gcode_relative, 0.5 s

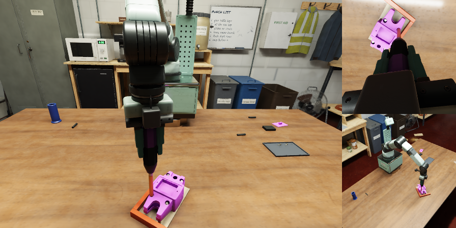R 552 -81 955, 0 1 -100, 23 -97 -1, 32. Camera 877 -56 1187, -91 6 -41, 5 100 3

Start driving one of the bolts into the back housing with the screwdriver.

G91 G1 X0.2 Y-0.1 Z-2.0 A0.0 B0.0 C0.0 S0.2
